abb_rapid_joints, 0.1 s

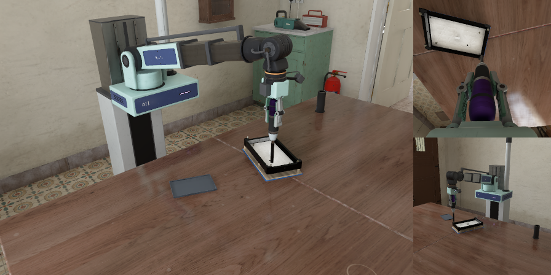R joints -7 99 121 120 0 -99 -73, 737 84 223, 0 0 -100, 99 -17 0, 32. Torso joints 605. Base. Camera 1396 -670 658, -72 53 -44, 61 79 -5
MoveAbsJ [-6.9,99.5,120.7,120.2,0.0,-99.4,-73.4], vmax, fine, tool0;
g_MoveTo 32.4;
Set_torso [605.0];
Set_base [0.0,0.0,0.0];

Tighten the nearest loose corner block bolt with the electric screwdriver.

MoveAbsJ [-6.9,99.4,120.7,120.3,0.0,-99.3,-73.4], vmax, fine, tool0;
g_MoveTo 22.6;
Set_base [0.0,-0.1,0.0];
